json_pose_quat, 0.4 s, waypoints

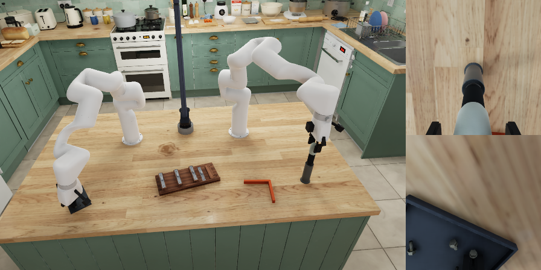R 564 -533 30, -11 -20 -97, 88 -48 0, 2. L 499 591 234, 0 0 -100, 100 1 0, 56. Camera 1444 44 1028, -80 4 -60, 7 100 -3
{"right": {"position": [0.564, -0.533, 0.030], "rotation": [0.058, 0.854, 0.508, -0.097], "gripper": 0.002}, "left": {"position": [0.499, 0.591, 0.234], "rotation": [0.002, -0.702, -0.712, 0.001], "gripper": 0.056}}

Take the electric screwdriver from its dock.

{"right": {"gripper": 0.001}, "left": {"position": [0.499, 0.591, 0.204], "rotation": [0.003, -0.705, -0.709, -0.001]}}
